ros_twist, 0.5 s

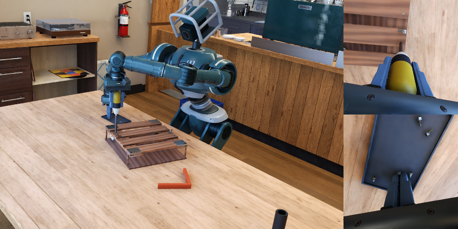R 387 -268 16, 1 -1 -100, 80 60 0, 2. L 571 55 217, -1 -1 -100, 92 -38 0, 35. Base. Camera 1506 1363 803, -65 -66 -36, -73 68 8

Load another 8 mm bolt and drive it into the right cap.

right_twist: {linear: {x: 0.004, y: 0.029, z: 0.070}, angular: {x: 0.22, y: 0.02, z: -0.11}}
right_gripper: {position: 0.000}
left_twist: {linear: {x: 0.000, y: 0.000, z: -0.002}, angular: {x: 0.00, y: 0.00, z: 0.00}}
left_gripper: {position: 0.000}
cmd_vel: {linear: {x: 0.000, y: 0.000}, angular: {z: 0.000}}
